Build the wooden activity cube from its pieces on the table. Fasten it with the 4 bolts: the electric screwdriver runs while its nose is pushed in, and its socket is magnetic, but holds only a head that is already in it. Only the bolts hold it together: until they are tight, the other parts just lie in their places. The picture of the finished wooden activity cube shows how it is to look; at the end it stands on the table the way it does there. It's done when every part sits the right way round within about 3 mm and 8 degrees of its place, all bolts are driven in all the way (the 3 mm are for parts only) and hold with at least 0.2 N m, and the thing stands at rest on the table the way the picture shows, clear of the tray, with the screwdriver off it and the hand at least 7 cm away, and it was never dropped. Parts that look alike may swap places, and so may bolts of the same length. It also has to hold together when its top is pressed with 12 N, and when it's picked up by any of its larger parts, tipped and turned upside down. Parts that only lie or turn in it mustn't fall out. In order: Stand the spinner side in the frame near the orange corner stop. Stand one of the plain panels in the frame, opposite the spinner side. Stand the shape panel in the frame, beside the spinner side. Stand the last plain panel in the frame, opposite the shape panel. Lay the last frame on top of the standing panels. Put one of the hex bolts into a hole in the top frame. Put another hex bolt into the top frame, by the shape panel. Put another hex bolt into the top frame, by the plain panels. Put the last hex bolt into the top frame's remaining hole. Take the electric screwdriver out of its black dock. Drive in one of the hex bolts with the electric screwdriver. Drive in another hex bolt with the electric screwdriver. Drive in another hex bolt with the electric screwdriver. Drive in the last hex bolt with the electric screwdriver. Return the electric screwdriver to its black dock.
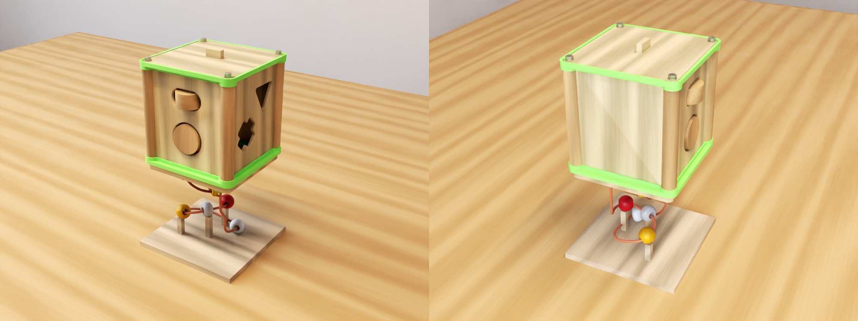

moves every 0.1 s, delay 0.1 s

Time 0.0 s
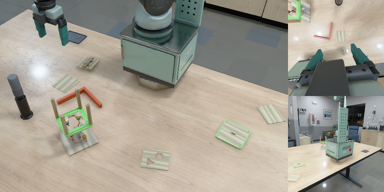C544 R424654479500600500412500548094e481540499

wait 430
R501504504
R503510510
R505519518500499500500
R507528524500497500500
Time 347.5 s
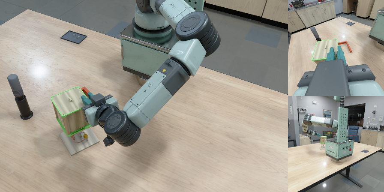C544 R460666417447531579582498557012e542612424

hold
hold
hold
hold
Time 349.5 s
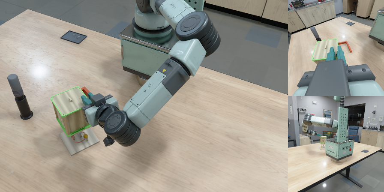C544 R460666417447531579582498557012e542612424

hold
hold
hold
hold
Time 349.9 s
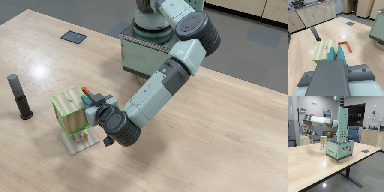C544 R460666417447531579582498557012e542612424

hold
hold
hold
hold
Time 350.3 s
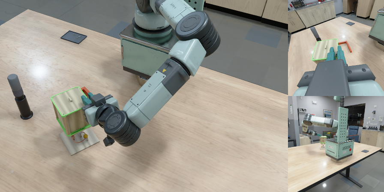C544 R460666417447531579582498557012e542612424

hold
hold
hold
hold
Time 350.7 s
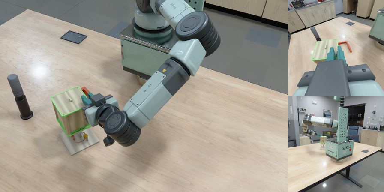C544 R460666417447531579582498557012e542612424

hold
hold
hold
hold
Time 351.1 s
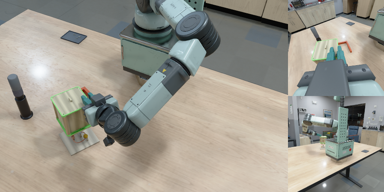C544 R460666417447531579582498557012e542612424

hold
hold
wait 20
R501497499
R504489496
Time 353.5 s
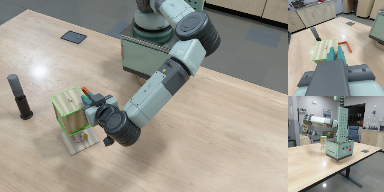C544 R460666417447531579582498557012e542612424

R506478495
R508466498500502499500
R509459505498505498500
R509458515497509498500
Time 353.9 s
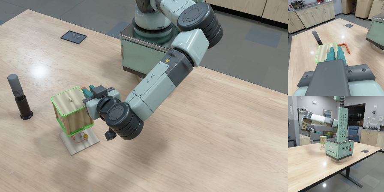C544 R463655416449532580584497555012e543606425

R506468528496513498500
R500485542494517497500
R496503549493518497500
R495513549493518498500
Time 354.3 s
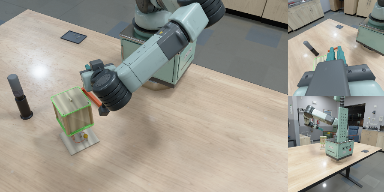C544 R464644430467540586593498537012e542592429

R495518548493518498500
R495520547493519498500
R495520545492519499500
R494520544492519500500
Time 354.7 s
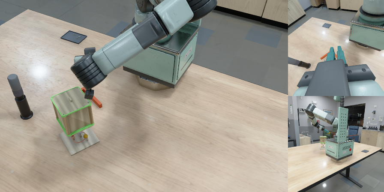C544 R463652451493550587599498510012e535587430

R494520542492519500500
R494520541492520501500e470499496
R495520540491520502500
R495520540491520502500
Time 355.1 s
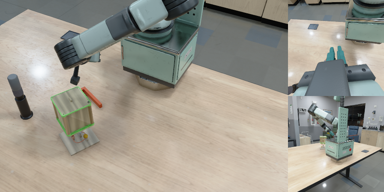C544 R461661470516560578598498481012e523586428

R494520539492519502500
R492519538492519503500
R490519537492520504500
R489518535493521505500
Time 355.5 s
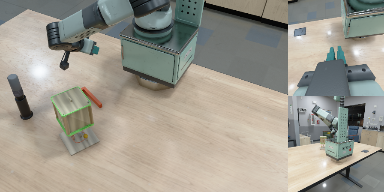C544 R458670487535570562588498453012e506585429

R488517534493521506500
R485518536493521506500
R483519539493522507500
R482519541494522508500
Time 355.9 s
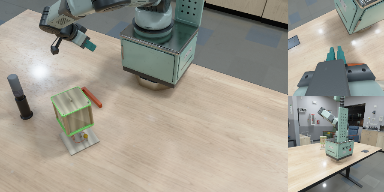C544 R453678503546579541568499427012e481586435

R482519543495522508500
R481519543496521508500
R480518543496521508500
R480516543497520509500
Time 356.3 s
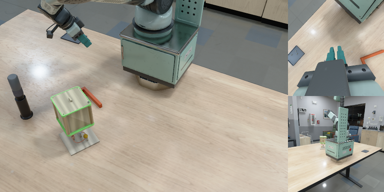C544 R445686521546586520541499409012e456588450

R481514543498520509500
R481513545498519509500
R482512547499519508500
R483511549500519508500e473513550
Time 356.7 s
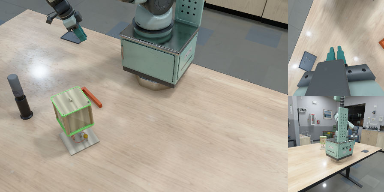C544 R437693541538592504512499401012e438592472

R483511549500518508500
R483511548501517508500
R484512549501516508500
R485514548501514506500
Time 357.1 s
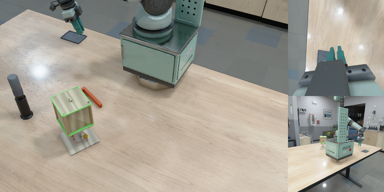C544 R431697562528596496485500401012e428598494

R487520546502511505500
R491527536501507504500
R495528524501504502500
R498525512501502501500e497521513
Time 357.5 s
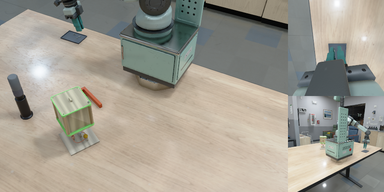C544 R426707580521598493470500405012e425606514

R499520504
R499515501
R500509500
R500504500
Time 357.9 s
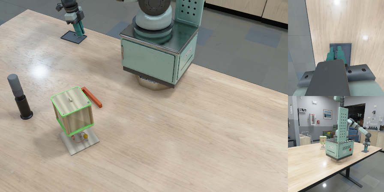C544 R426715582520598494469500405012e424613518

hold
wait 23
R501501500
R501502500
R501503501
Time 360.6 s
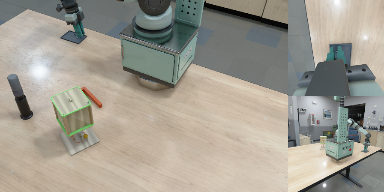C544 R426716582520598494469500405012e424614518

R500504501
R499504500
R499504499
R500503499
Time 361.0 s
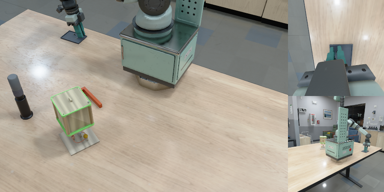C544 R426717582520598494469500405012e424615519

R500502500
R500501500
R500502499
R501502499
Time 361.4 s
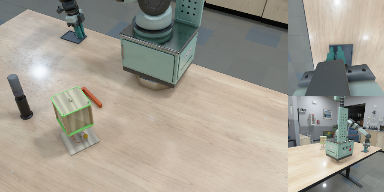C544 R426718582520598494469500405012e423616519

R501502500
R500500500
hold
hold
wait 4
